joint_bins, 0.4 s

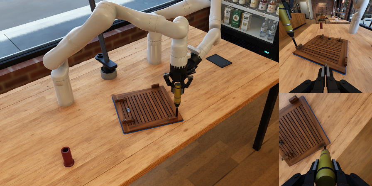R joints 28 50 -16 49 12 81 -93, 583 28 967, 1 2 -100, 80 60 2, 33. L joints -67 75 -64 118 6 37 103, 398 228 864, 0 -88 -47, -100 -1 0, 2. Camera 1337 -752 1770, -64 47 -61, 62 79 -4

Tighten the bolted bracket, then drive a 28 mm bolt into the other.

128 128 128 128 128 128 128 69 128 128 128 128 128 128 128 6
